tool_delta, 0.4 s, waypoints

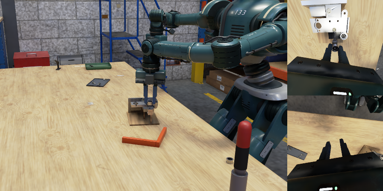R 63 323 1570, -1 100 0, 61 0 -79, 30. L 30 410 1200, -1 100 1, 99 1 -13, 21. Base. Camera 1267, 0 31 95, 100 -1 0

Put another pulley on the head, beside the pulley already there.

R500500500500500500500 L499500515500500500480 B500500500
